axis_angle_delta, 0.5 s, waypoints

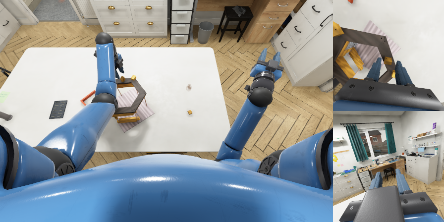R 557 -439 493, 90 -42 8, -42 -91 0, 40. L 664 293 251, 0 0 -100, 92 -40 0, 40. Base. Head 0 64. Camera 92 0 901, 44 0 -90, 0 -100 0

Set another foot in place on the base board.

right position: 0.0 0.0 0.0
left position: 0.0 0.0 -3.2; rotation: -0.57 0.72 0.41 0.6
base: 0.0 0.0 0.0
head: 0.2 0.0
